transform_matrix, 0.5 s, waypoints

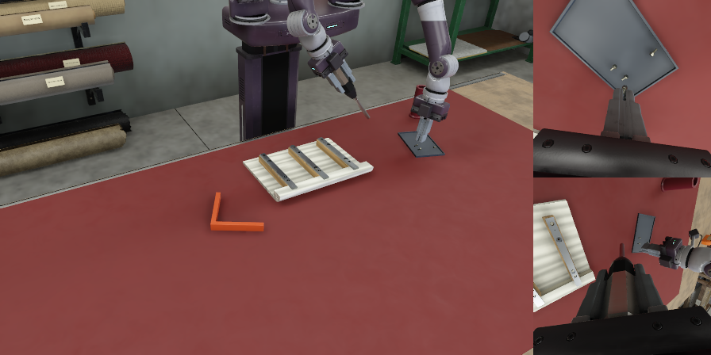R 438 -80 1001, 14 59 -80, -5 81 59, 33. L 543 159 814, 3 -14 -99, 95 31 -1, 2. Base. Camera 1409 -864 1543, -71 39 -58, 48 88 1
right matrix: -0.989 -0.049 0.142 0.438 0.045 0.808 0.587 -0.080 -0.143 0.587 -0.797 1.001; gripper: 0.033
left matrix: -0.310 0.950 0.032 0.543 0.939 0.312 -0.144 0.159 -0.146 -0.015 -0.989 0.814; gripper: 0.002
base: 0.000 0.000 0.000

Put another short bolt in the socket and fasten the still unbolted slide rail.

right matrix: -0.989 -0.049 0.142 0.438 0.045 0.807 0.588 -0.080 -0.144 0.588 -0.796 1.002; gripper: 0.000
left matrix: -0.889 0.454 0.060 0.519 0.419 0.859 -0.294 0.125 -0.185 -0.236 -0.954 0.826; gripper: 0.003
